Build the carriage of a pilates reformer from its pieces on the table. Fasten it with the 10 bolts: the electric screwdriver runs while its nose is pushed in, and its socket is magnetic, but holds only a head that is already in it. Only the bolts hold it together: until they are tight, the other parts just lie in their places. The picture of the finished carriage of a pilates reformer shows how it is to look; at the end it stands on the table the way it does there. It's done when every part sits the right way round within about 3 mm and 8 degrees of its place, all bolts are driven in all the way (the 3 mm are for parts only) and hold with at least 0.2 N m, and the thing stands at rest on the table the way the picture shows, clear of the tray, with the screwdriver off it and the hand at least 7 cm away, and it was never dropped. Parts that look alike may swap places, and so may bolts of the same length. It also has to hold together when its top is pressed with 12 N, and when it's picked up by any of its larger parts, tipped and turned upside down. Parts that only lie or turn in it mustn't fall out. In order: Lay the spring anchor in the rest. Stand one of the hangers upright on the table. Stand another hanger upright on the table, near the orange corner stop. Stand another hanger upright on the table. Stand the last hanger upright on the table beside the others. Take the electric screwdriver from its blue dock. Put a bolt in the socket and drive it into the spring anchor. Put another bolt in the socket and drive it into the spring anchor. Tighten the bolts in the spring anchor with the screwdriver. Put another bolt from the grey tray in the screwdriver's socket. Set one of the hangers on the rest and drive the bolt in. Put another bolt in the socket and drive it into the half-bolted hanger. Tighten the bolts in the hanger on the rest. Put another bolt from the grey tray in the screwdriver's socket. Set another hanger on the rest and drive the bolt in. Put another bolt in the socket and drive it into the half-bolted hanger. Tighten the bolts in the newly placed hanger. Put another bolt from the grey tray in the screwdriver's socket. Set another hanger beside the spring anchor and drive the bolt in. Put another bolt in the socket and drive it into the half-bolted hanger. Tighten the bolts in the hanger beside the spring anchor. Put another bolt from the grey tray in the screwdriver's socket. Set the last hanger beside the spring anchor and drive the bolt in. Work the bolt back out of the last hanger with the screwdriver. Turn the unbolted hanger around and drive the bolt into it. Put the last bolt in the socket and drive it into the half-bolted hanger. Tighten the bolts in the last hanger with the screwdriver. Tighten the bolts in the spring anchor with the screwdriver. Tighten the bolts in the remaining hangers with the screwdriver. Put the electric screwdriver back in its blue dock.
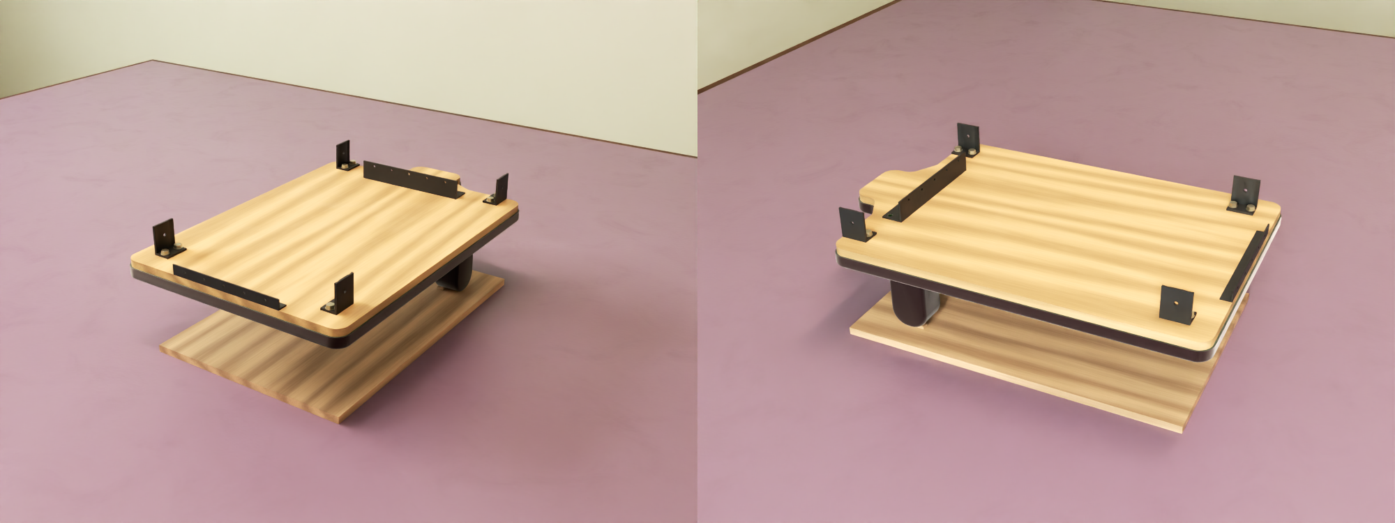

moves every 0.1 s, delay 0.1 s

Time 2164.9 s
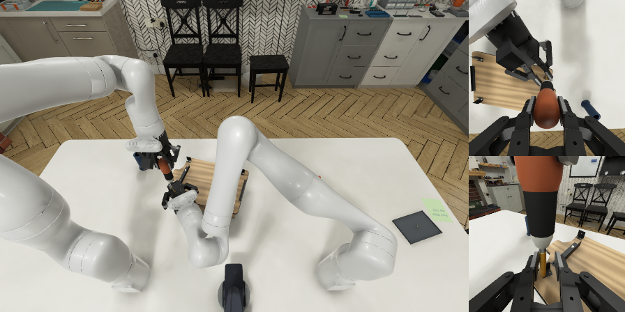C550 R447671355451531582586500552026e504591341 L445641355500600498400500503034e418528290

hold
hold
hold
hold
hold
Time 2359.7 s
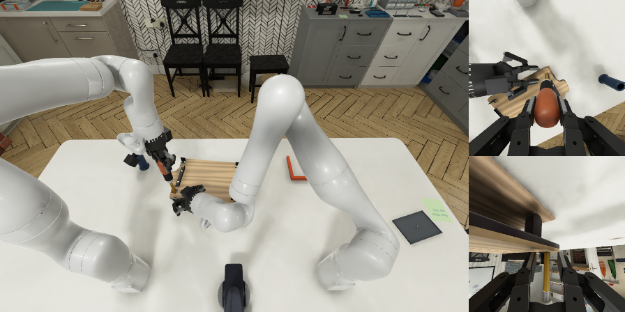C550 R451678347438559552436501423035e526566343 L445641354500600499418501557034e418528288

hold
hold
hold
hold
L500498500500500500500
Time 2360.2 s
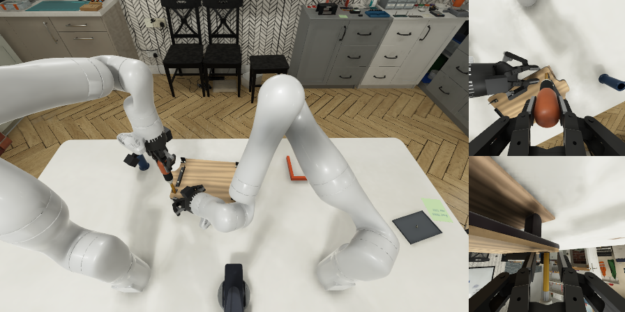C550 R451678347438559552436501423035e526566343 L445641354500600499418501557034e418528288

hold
hold
hold
hold
hold
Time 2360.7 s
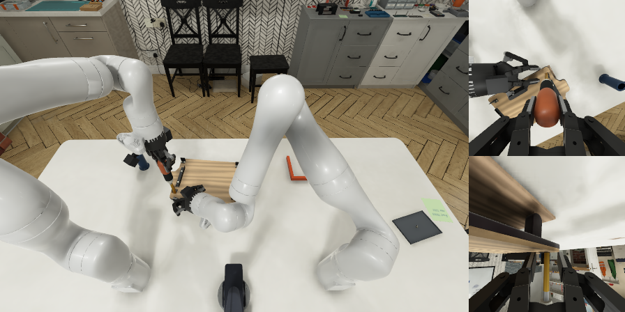C550 R451678347438559552436501423035e526566343 L445640354500600498418501557034e418528288

hold
hold
hold
hold
hold
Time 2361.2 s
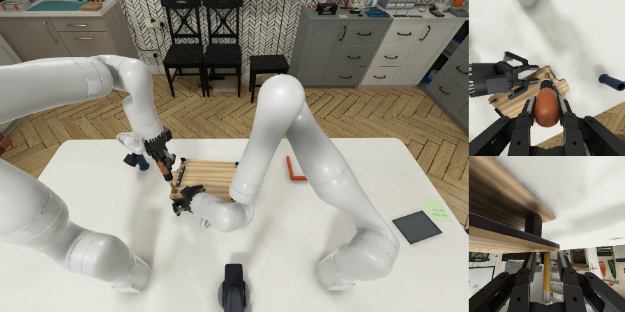C550 R451678347438559552436501423035e526566343 L445640354500600499418501557034e418528288

hold
hold
hold
hold
hold
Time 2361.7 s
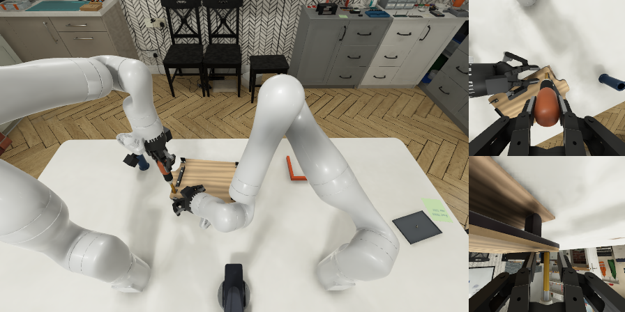C550 R451678347438559552436501423035e526566343 L445641354500600499418501557034e418528288

hold
hold
hold
hold
hold
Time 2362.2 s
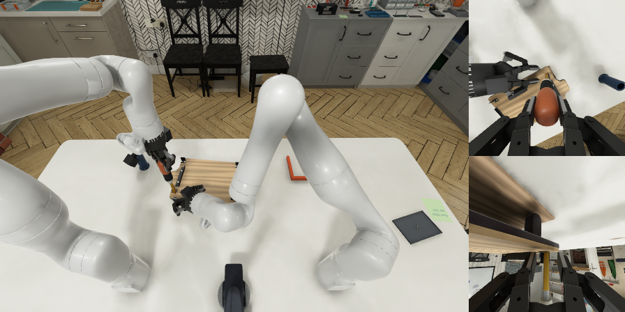C550 R451678347438559552436501423035e526566343 L445640354500600499418501557034e418528288

hold
hold
hold
hold
hold
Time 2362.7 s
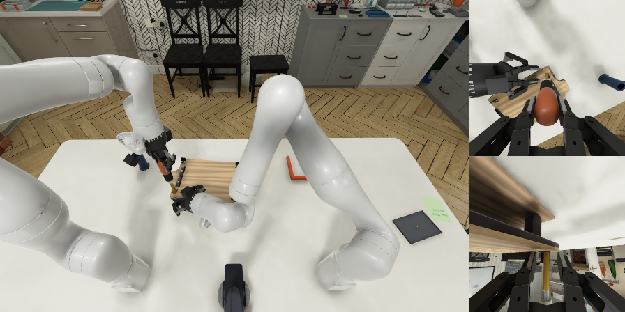C550 R451678347438559552436501423035e526566343 L445640354500600499418501557034e418528289

hold
hold
hold
L500499501
hold
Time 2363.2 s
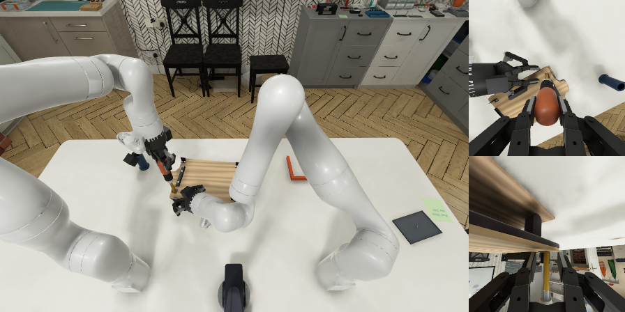C550 R451678347438559552436501423035e526566343 L445640354500600498418501557034e418528289

hold
hold
hold
hold
hold
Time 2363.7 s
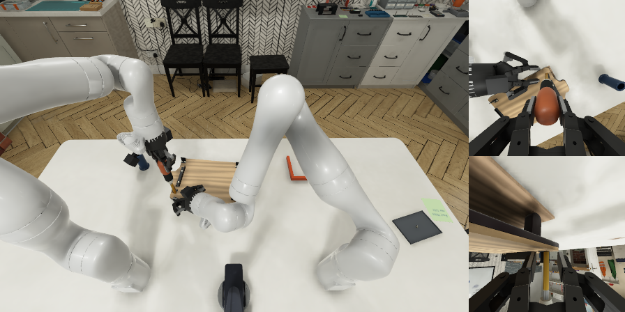C550 R451678347438559552436501423035e526566343 L445640354500600499418500557034e418528289

hold
hold
hold
hold
hold
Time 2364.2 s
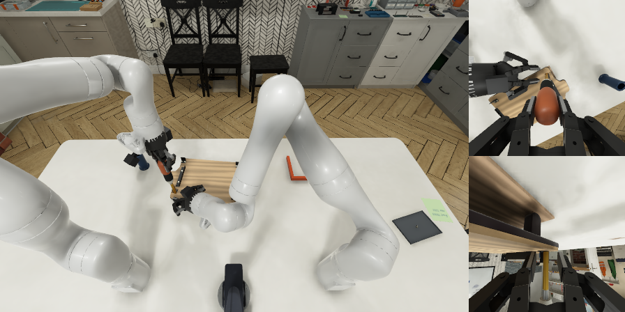C550 R451678347438559552436501423035e526566343 L445640354500600498418501557034e418528289

hold
hold
hold
L500501499
L500502500
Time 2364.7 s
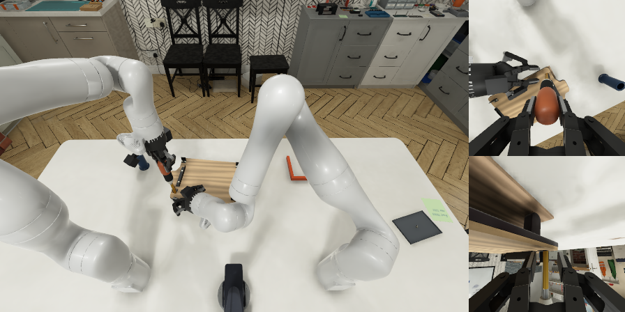C550 R451678347438559552436501423035e526566343 L445641354500600499418501557034e418528288

L500503500
hold
L500504500
hold
hold
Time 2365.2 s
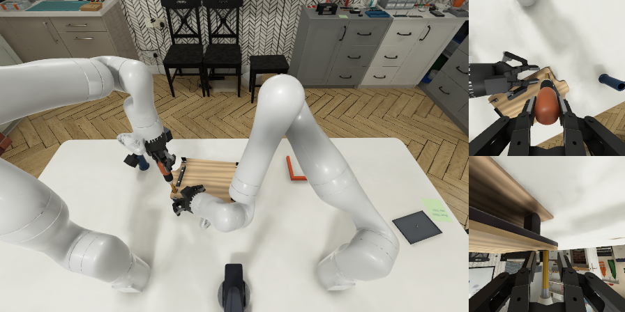C550 R451678347438559552436501423035e526566343 L445641354500600499418501557034e418528288

hold
hold
L501504499
L500503499
L500504499
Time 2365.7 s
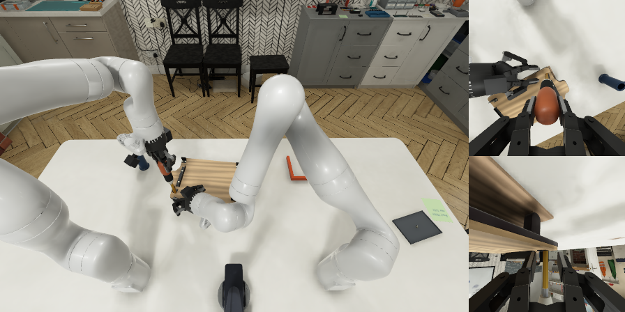C550 R451678347438559552436501423035e526566343 L445641354500600499417501556034e418528288

L500502499
hold
hold
hold
hold
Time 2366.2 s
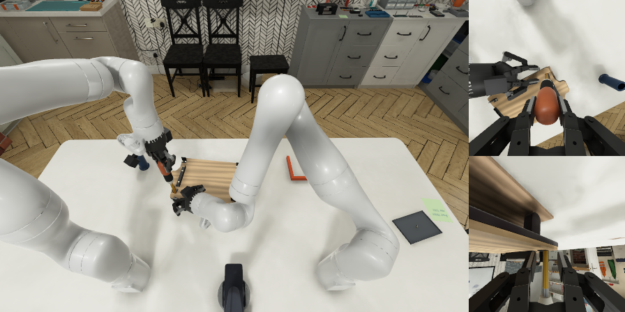C550 R451678347438559552436501423035e526566343 L445641354500600499418501557034e418528288

hold
L500503499
hold
hold
hold
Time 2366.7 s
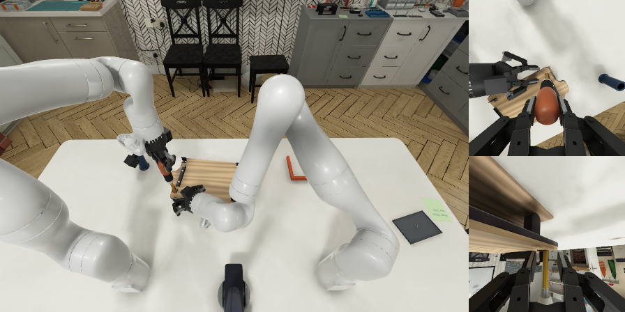C550 R451678347438559552436501423035e526566343 L445641354500600499418501557034e418528288

hold
hold
hold
hold
L500503499
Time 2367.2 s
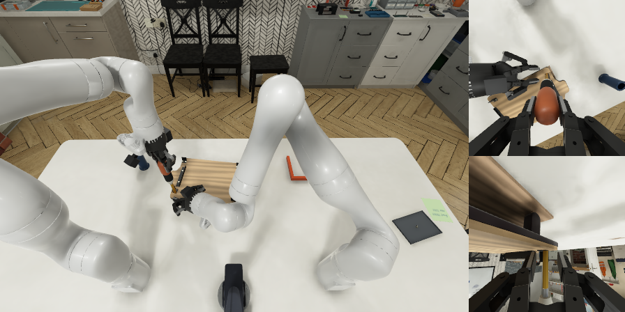C550 R451678347438559552436501423035e526566343 L445641354500600499418500557034e418528288

hold
hold
hold
R498501501
R496501502
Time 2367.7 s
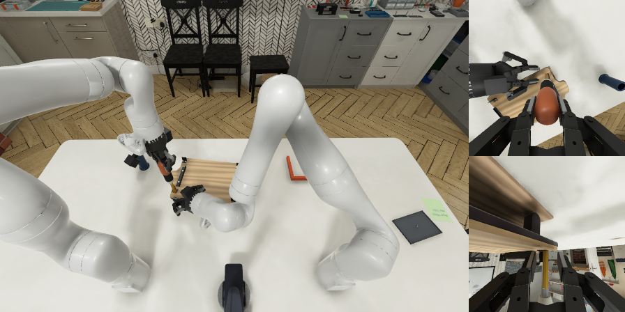C550 R451678347438559552436501423035e526566343 L445641354500600499418501557034e418528289

R496501503
R496501503
R496502503
R496502502
hold
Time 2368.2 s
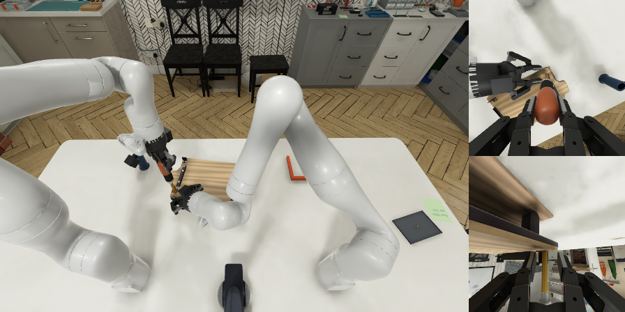C550 R449679349438559552436501423035e526567344 L445641354500600499418501557034e418528289

hold
R500500500
hold
hold
hold
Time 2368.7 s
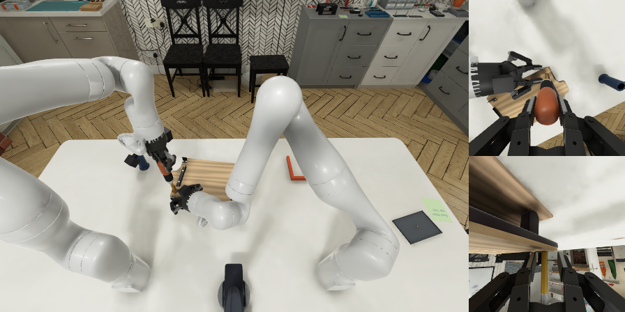C550 R448679349438559552436501423035e525567344 L445641354500600499418500557034e418528289

hold
hold
R500501500
hold
hold
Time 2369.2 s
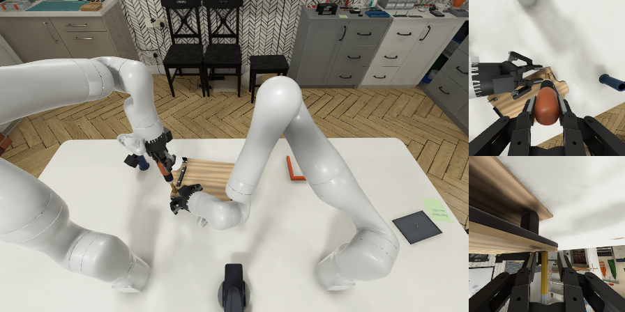C550 R448679349438559552436501423035e525568344 L445641354500600499418501557033e418528289

hold
hold
hold
hold
hold
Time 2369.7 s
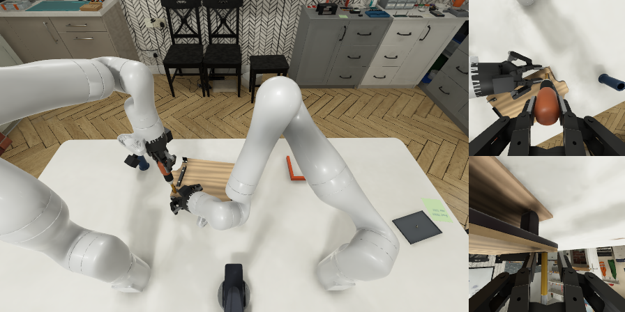C550 R448679349438559552436501423035e525568344 L445641354500600499418500557034e418528288

hold
hold
R500501500
hold
hold
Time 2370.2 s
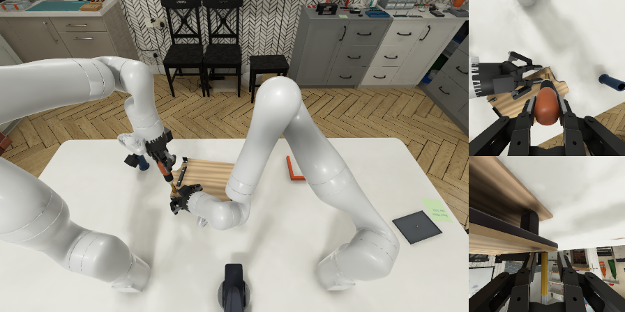C550 R448679349438559552436501423035e525568344 L445641354500600499418501557034e418528289

R500501500
hold
hold
hold
hold
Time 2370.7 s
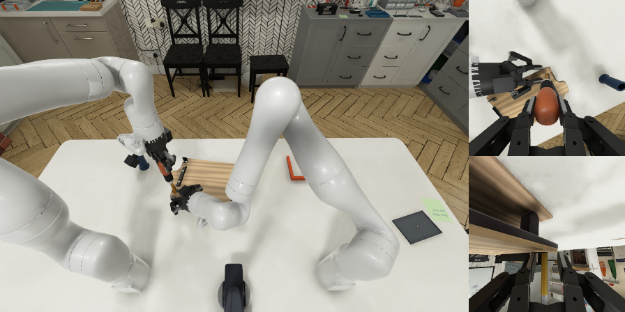C550 R448679348438558552436501423035e525568344 L445641354500600499418501557034e418528289

hold
hold
hold
hold
hold
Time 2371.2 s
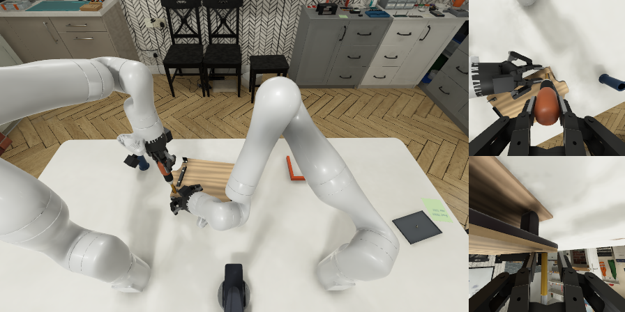C550 R448679349438559552436501423035e525568344 L445641354500600499418501557034e418528288

hold
hold
hold
hold
hold
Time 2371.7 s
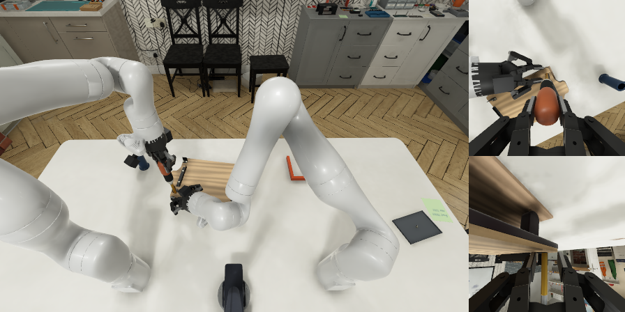C550 R448679349438558552436501423035e525568344 L445641354500600499418501557034e418528288

hold
hold
hold
hold
hold
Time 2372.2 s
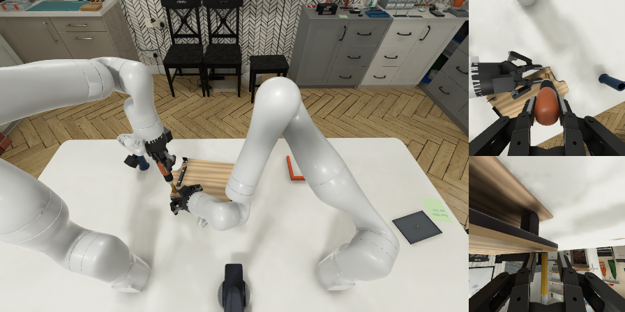C550 R448679348438558552436501423035e525568344 L445641354500600499418500557034e418528288

hold
hold
hold
hold
hold
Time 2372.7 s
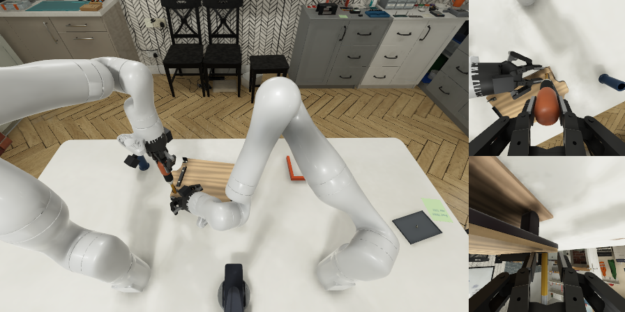C550 R448679349438558552436501423035e525568344 L445641354500600499418501557034e418528288

hold
hold
hold
hold
hold
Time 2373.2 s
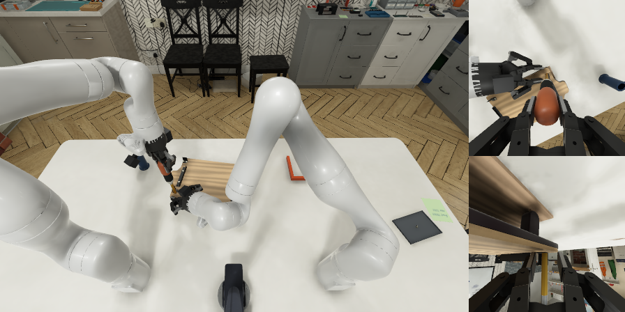C550 R448679349438558552436501423035e525568344 L445641354500600499418501557034e418528288

R500503500 L500501500
R500504500 L500500500
R500506500 L500500500
R500508500 L500499500
R500509500
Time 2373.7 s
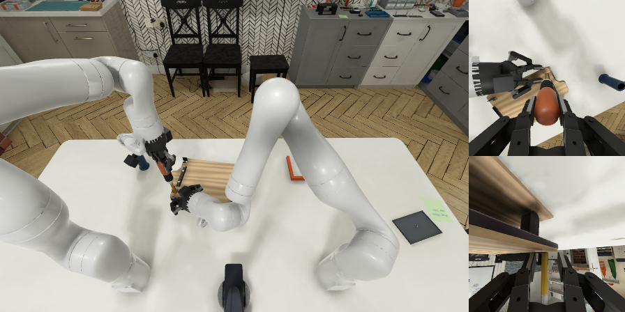C550 R448679348438558553436501423035e524568344 L445641354500600499418501557034e418528288

R500511500 L500498500
R500513500 L500497500
L500496500
hold
hold
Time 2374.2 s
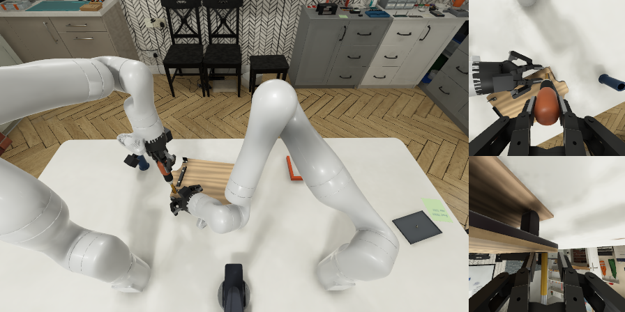C550 R448680348438557554436502423036e523569343 L445641354500600499418501557034e418528288

hold
hold
hold
hold
hold
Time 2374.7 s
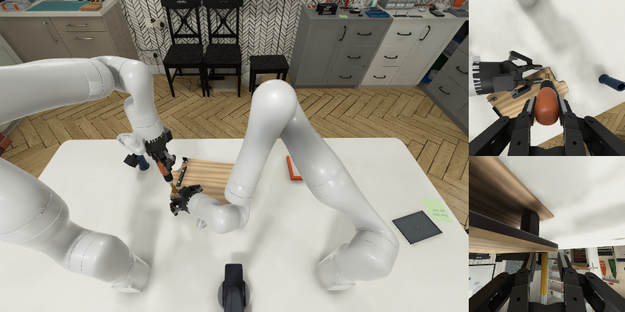C550 R448680348438557554436502423035e523569343 L444641354500600499418501557034e418528289

hold
hold
hold
hold
hold
